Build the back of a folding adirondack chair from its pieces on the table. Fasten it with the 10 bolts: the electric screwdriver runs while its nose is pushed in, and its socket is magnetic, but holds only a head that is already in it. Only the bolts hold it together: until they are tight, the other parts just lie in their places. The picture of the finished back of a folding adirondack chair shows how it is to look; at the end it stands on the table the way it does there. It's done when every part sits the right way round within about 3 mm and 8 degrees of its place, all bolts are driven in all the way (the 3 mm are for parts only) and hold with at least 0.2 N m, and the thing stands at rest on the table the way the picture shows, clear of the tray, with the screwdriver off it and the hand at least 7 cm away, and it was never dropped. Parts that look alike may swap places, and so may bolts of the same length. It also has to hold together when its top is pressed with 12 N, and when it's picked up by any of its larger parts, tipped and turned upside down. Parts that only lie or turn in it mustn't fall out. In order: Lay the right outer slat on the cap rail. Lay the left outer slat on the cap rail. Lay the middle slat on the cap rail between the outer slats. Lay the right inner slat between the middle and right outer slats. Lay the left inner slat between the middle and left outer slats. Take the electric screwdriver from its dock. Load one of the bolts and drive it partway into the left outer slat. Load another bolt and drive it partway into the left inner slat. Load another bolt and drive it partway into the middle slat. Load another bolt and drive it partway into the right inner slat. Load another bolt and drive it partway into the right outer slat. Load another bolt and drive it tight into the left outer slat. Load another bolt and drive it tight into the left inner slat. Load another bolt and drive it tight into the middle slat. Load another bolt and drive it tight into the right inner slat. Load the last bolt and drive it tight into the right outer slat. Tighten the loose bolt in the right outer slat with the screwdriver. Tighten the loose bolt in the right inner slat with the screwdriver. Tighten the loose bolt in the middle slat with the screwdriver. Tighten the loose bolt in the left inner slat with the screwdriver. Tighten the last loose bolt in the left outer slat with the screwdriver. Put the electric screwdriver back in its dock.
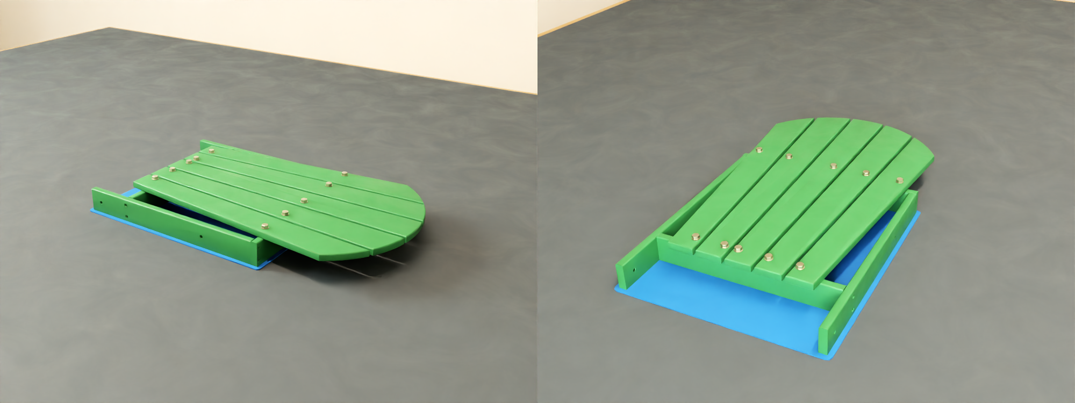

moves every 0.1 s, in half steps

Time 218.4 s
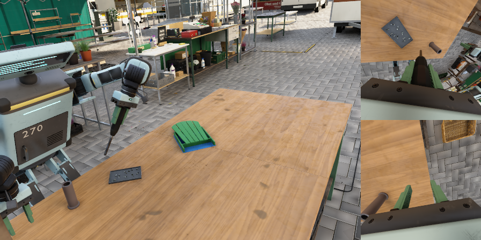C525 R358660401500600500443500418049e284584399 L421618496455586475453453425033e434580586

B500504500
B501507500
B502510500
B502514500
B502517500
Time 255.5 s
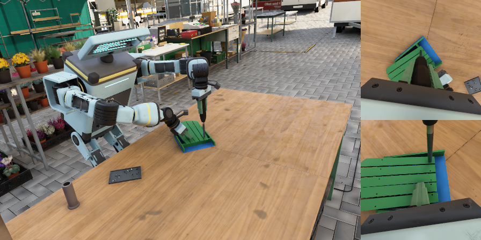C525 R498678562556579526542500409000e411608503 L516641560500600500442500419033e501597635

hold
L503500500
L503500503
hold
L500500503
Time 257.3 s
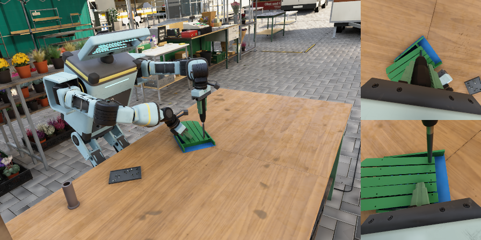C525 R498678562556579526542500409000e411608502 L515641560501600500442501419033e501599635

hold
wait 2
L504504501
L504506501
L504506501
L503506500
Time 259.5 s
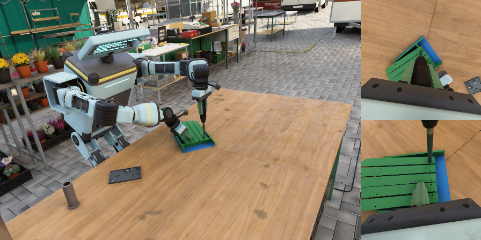C525 R498678562556579526542500409000e411608502 L516642561500600500442500419033e501600635

hold
Le498516496
hold
hold
hold
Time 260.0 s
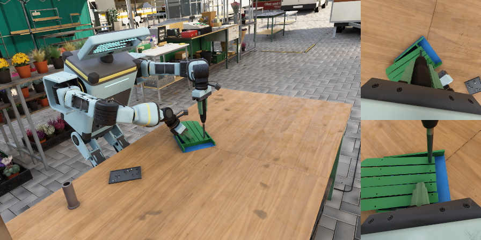C525 R498678562556579526542500409000e411608503 L516642560500600500442500419033e501601635

hold
hold
hold
hold
hold
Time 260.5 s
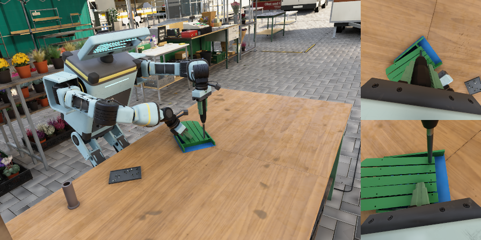C525 R498678562556579526542500409000e411608503 L516642560500600500442500419033e501601635

hold
hold
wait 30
L500502500
hold
L501496501
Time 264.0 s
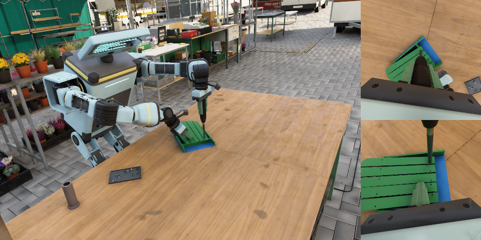C525 R498678562556579526542500409000e411608503 L516642560500600500442500419033e501601635

L501492501
L502486507
L501478514500500503500
R500502500 L500474533496500507500
R500498500 L498478550494500513500
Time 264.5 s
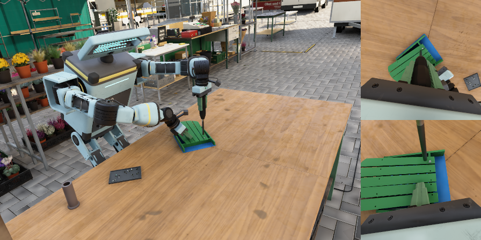C525 R498678562556579526542500409000e411608503 L516638565496600498442496419033e502600639

R497490497497500500500 L493478564491500519500
R495478493497496500514 L481474569487500523500
R484474482492490500509 L463468558483500528500
R469476469485482502500 L447466538482500532500
R451486450476470505500 L434466507485500532500
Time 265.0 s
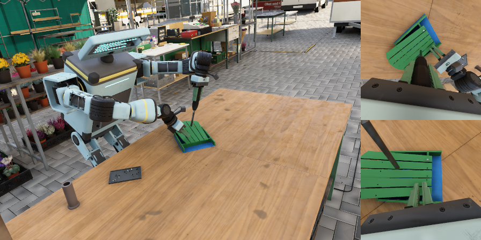C525 R493673557552582524551492414008e408602499 L507630579472595484446471421033e504604658

R436496437469460507500 L426468484486500530500
R429504430466456507500e460454464 L428472467486500525500
R427506428466454507500 L437478459488500519500
R426504427469452510500 L454484464492500515500
R426506424471450511500 L471490476496500510500
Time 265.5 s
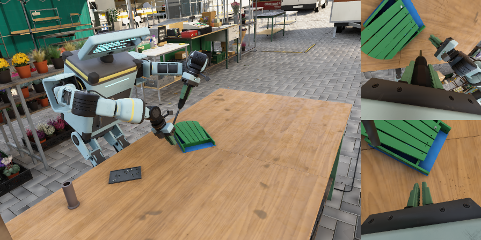C525 R473673538537591517582476448008e397591489 L491625571455586475453454425033e504607656

R427504423472448510500e450472468 L485494487
R426504424474448511500 Le501498499
R426502424475448513500
R428498424478448512500
R423508424480448517500
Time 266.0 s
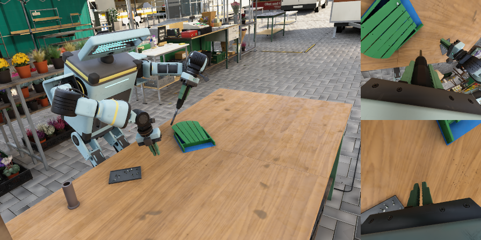C525 R453674517521597510598479499008e382586481 L490625570455585475453453425033e504607655

R425502421481446515500
R426502424482446516500
R424504426485446516500e441512479
R433506434487450515500
R443512443491458513500
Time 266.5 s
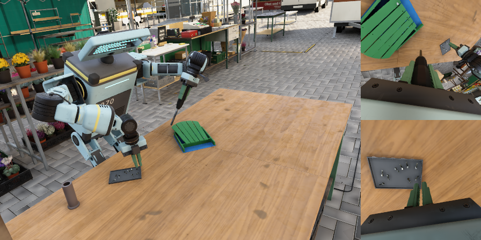C525 R435675499506600503590494544008e367587475 L490625570455585475453453425033e504607655

R463518458493472510500
R478526474496484507500e487528494
R491524489497492503500 Le499498501
R496516499e499518499
R503504500 L500494500497500500500
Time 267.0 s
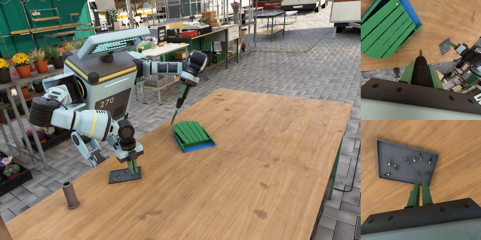C525 R430681493500600500582500557008e363590474 L490624570455585475453453425033e503606655

hold
R501500499500500500500
hold
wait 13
R499502501
R497506506
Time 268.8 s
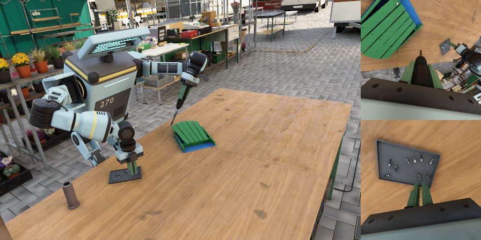C525 R430681493500600500582500557008e363592474 L490625570454585474453453425033e503606655

R493510510
R492514512
R492516509
R496516504
R499514501
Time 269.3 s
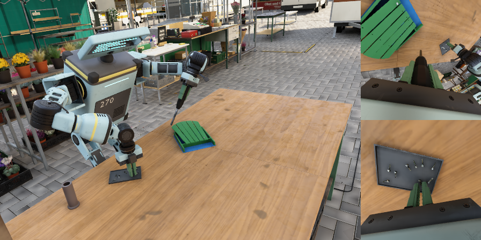C525 R428685495500600500582500557008e363594474 L490625570454585474453453425033e503606655

R500512500
R500508500500500500492
hold
hold
hold
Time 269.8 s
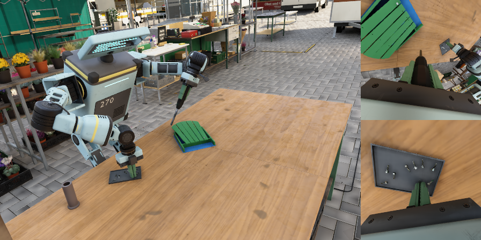C525 R428687495500600500582500557002e364595474 L490625570454585474453453425033e503606655

hold
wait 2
R500496500
R500490500
R501480501
R500470500
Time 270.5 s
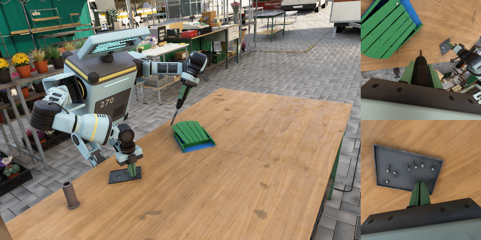C525 R428684495500600500582500557002e363594474 L490625570454585474453453425033e503606655

R499460501
R502454504501502499500
R506456511503508497500
R514464521505518494500e496480502
R523474534508528488500 Le501502499
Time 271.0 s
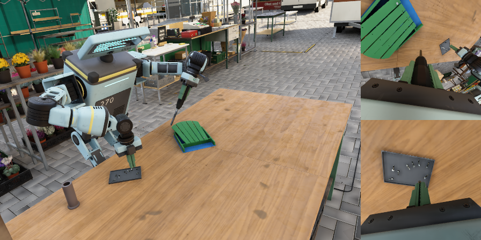C525 R429673498503600501586497551002e361589474 L490625570454585475453453425033e503606655

R529482548512534484500e503496500
R527490554516540485500
R537482555516542482500
R534492558519542485500 L500498500
R534492558522544485500
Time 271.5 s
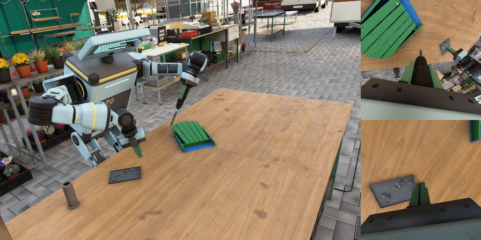C525 R438670512520597511597479515002e362590474 L490624570454585474453453425033e504607655

R534490558523544486500
R535488556523542486500e514506502
R532488556525540487500
R532488556528540487500
R532490556529540489500
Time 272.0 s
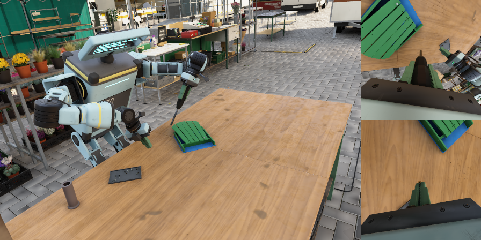C525 R447667526536591520592469475002e366593474 L490624570454585474453453425033e504607655

R534488555531540490500
R535488556532538491500
R532488556533536490500e520530505
R531486555535536491500
R532486556536536493500
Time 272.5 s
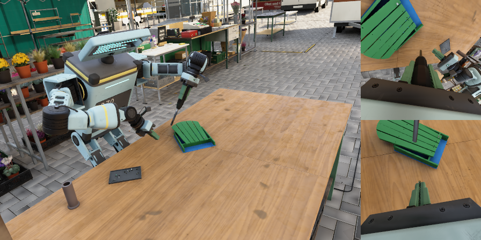C525 R456664541553580530574475437002e371601475 L490625570454585474454453425033e504607655

R534486555537534495500
R532490554537530495500
R533492547531524496500
R531498537522518496500e524540519
R528504528513510498500
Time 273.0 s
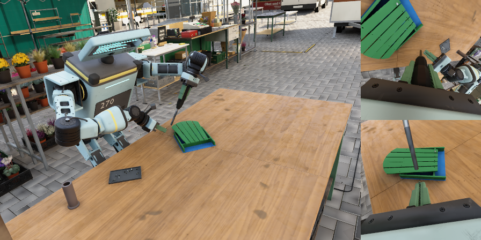C525 R466661556565566537551498414002e378615479 L490624570454585474453453425033e504607655

R524506519507504498500
R515508511
R509504505
hold
hold
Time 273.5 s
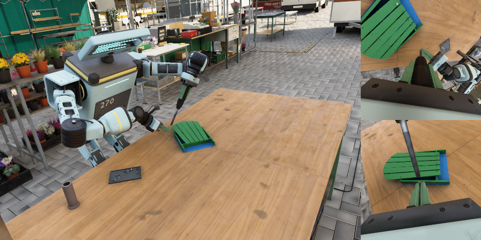C525 R469662559566564538550500413002e381618482 L490624570454585474453453425033e504607655

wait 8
L497500500
L496504499
L494506497
L494506497
L494508497
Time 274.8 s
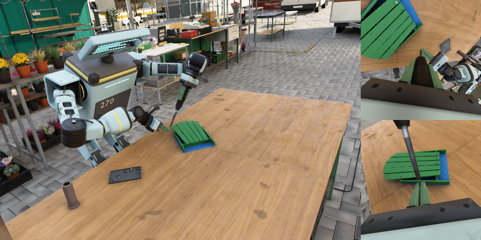C525 R469662559566564538550500413002e381618482 L489626570454585474453453425033e504608655

R500498500 L494508497
L494508497
L494508497
L494508497
R501496501 L496508499
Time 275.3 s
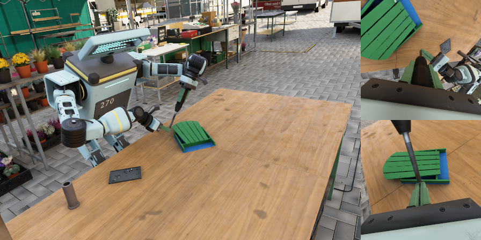C525 R469663559566565538549500413002e381618482 L487628569454585474454453425033e503609655

hold
R501494501500500497500
L496506499
hold
hold
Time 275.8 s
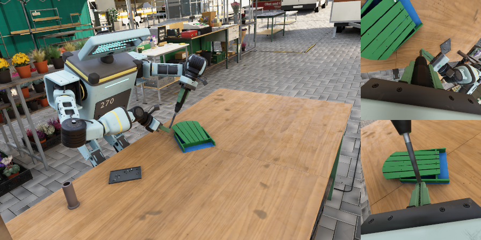C525 R469663559566565537549500413001e381618482 L487628569454585474454452425033e503609655

L496506502
L494506500
L494504497
hold
L496504496
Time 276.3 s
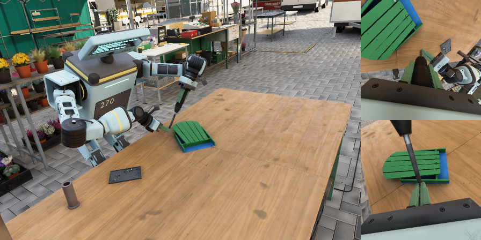C525 R469663559566565537549500413002e381618482 L487629569455585474454453425033e503609655

L497506497
L497506497
L499506499
L496506499
L497504500
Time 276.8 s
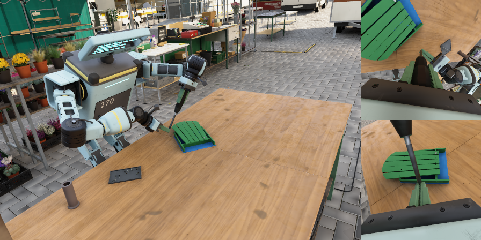C525 R469663559566565537549500413002e381618482 L487629569455585474454453425033e503609655

L499498501
L501496501
hold
hold
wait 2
Le495526487
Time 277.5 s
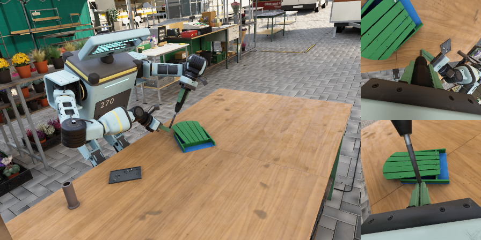C525 R469663559566565537549500413002e381618482 L487629569454585474454453425033e503609655

hold
hold
hold
L497502500
hold
hold
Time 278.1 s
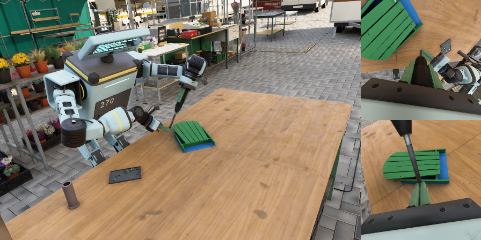C525 R469663559566565538549500413002e381618482 L487628569455585474453453425033e503612653

R503498503501500499520
hold
hold
hold
hold
R499500499
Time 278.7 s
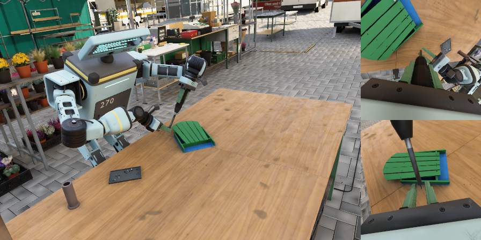C525 R470662559567564538549500413022e381618482 L487629569454585474453453425033e503612653

L501496501
R496496496 L503492503
R493494493 L506486503
R493494493499500501500 L511478502501500499500
R500498492497502506478 L520470502503500494500
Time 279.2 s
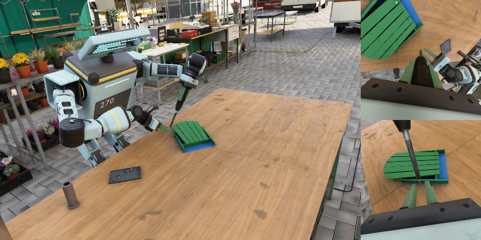C525 R468661558566565537549500413022e380617481 L489626569455586475453454425033e503611653

R520508496495504509500 L528462496505500488500
R544522502495504512500 L535464488510500483500e503442473
R568532508492506515500 L543478480516500474500e501424466
R580538510491508516500e583490551 L548494474520500466500e495428461
R574538513492508515500 L548516474519500464500
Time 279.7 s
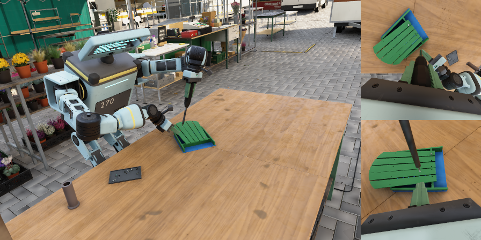C525 R484668559559575530544500410000e394615489 L500621565476596488445476420033e503596645

R561536510492506512500 L545534474518500465500
R539540508495504509500 L538554476516500471500
R523530505 L530554479512500475500
R510520501499502501500 L521548486509500484500
R501510499 L511534494505500491500
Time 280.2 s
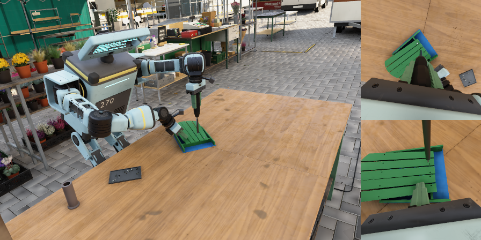C525 R492676560556579525542500409000e404617497 L509634559498600500442499419033e501595635

R500508500 L504520498
R499506501 L501508499
R499506501 L500502500
R500506500
R500506500
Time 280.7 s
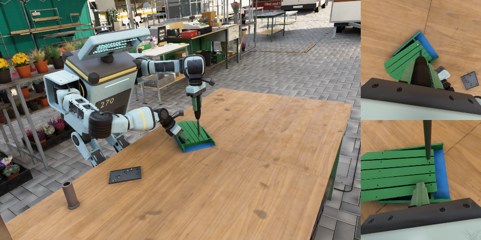C525 R492678560556579525542500409000e404619498 L509636559499600500442500419033e501596635

R500506500
hold
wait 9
L501500499
L503504497
L504508498
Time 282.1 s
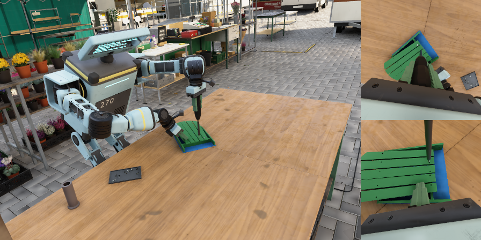C525 R492678560556579525542500409000e404619498 L509637559499600500442499419033e501596634

L504508498
L504506498
L501504499
L500502500
L501502501
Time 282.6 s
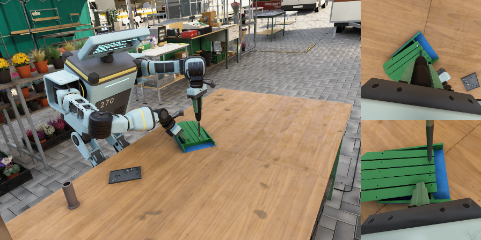C525 R492678560556579525542500409000e404619498 L510638559499600500442499419033e501597634

L501502501
L500502500
hold
L500502500
hold
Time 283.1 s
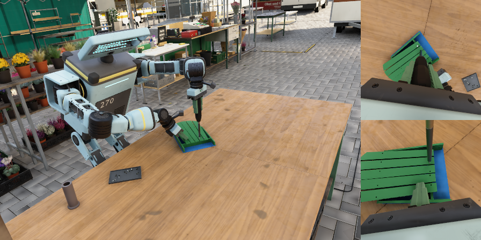C525 R492678560556579525542500409000e404619498 L510639559499600500442500419033e501598634

L500502500
L501502499
hold
L500502500
hold
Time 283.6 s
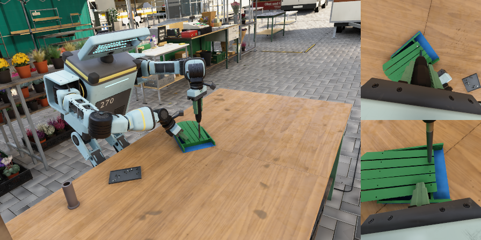C525 R492678560556579525542500409000e404619498 L510640559499600500442500419033e501598634

L500502500
L500502500
L500502500
L501502501
L500502500
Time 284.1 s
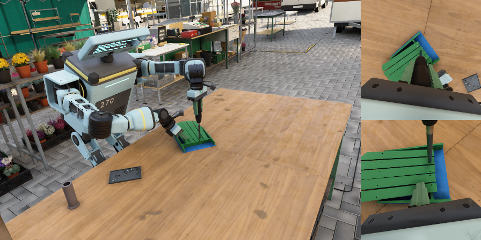C525 R492678560556579525542500409000e404619498 L510641559499600500442499419033e501598635

L500502500
L500502500501500499500
hold
hold
hold
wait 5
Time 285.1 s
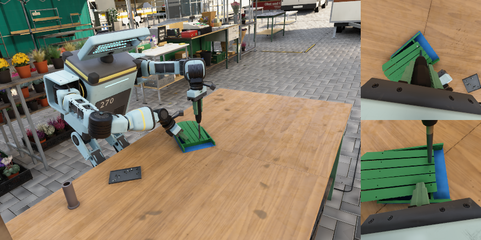C525 R492678560556579525542500409000e404619498 L510641559500600500442500419033e501598635

Le498524496
hold
hold
hold
L499502501
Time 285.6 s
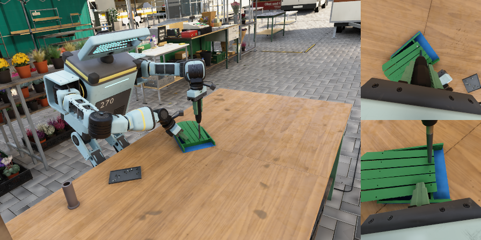C525 R492678560556579525542500409000e404619498 L510641559500600500442500419033e501601634

L499500501
L499500499
L500500497
L501500496
L503500497
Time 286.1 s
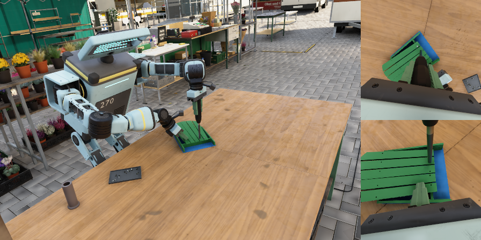C525 R492678560556579525542500409000e404619497 L510641558500600500442500419033e500601633

L504500498
L504500501
hold
L502500504
hold
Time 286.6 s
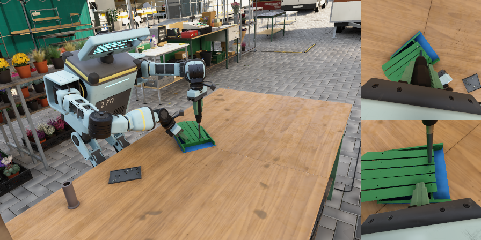C525 R492678560556579525542500409000e404619497 L510641559499600500442499419033e501601634

L497500503
L497502500
L497502497
hold
L497500497
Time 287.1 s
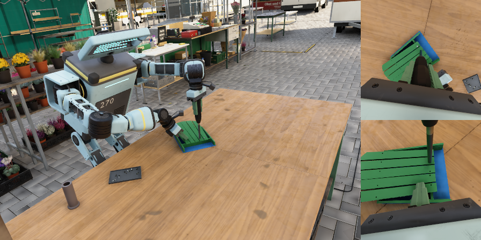C525 R492678560556579525542500409000e404619497 L509641559501600500442500419033e501601634

hold
hold
hold
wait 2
Le499512499
hold
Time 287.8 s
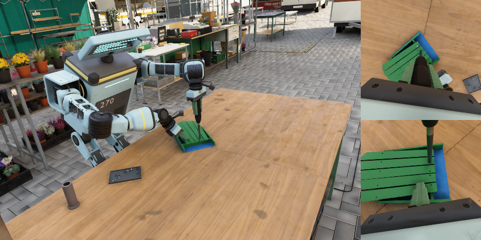C525 R492678560556579525542500409000e404619498 L509641559501600500442501419033e500602633

hold
hold
L500502500
L504504501
L507506501
hold
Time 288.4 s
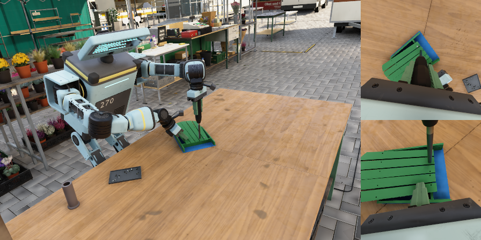C525 R492678560556579525542500409000e404619498 L510641559499600500442500419033e500603633

L503508500
hold
hold
L503508500
hold
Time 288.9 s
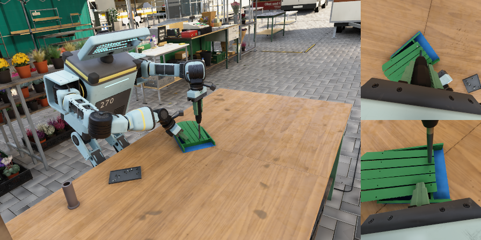C525 R492678560556579525542500409000e404619498 L510642559499600500442500419033e500603633

hold
hold
L501508501
hold
L503508500
